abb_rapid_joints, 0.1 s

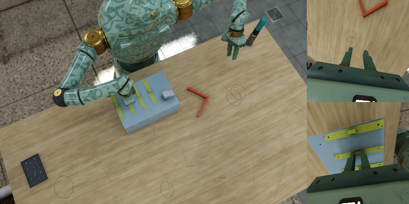R joints 107 54 -73 130 146 -129 33, 421 -209 151, 0 0 -100, -100 -1 0, 17. L joints 123 93 -81 131 126 -99 -19, 451 368 213, 46 -15 -88, -89 -6 -45, 32. Torso joints 169. Base. Camera 862 -271 1384, -29 13 -95, 43 90 0
T_ROB_R: MoveAbsJ [106.7,53.6,-73.5,130.1,146.3,-128.6,32.9], vmax, fine, tool0;
T_ROB_R: g_MoveTo 16.7;
T_ROB_L: MoveAbsJ [123.3,93.4,-80.8,131.4,126.4,-98.9,-18.8], vmax, fine, tool0;
T_ROB_L: g_MoveTo 32.3;
Set_torso [169.4];
Set_base [0.0,0.0,0.0];

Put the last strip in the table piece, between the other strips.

T_ROB_R: MoveAbsJ [106.0,53.5,-73.6,130.3,145.4,-128.4,32.9], vmax, fine, tool0;
T_ROB_R: g_MoveTo 0.0;
T_ROB_L: MoveAbsJ [123.3,93.3,-80.8,131.4,126.5,-99.0,-18.7], vmax, fine, tool0;
Set_base [-0.1,0.0,0.0];
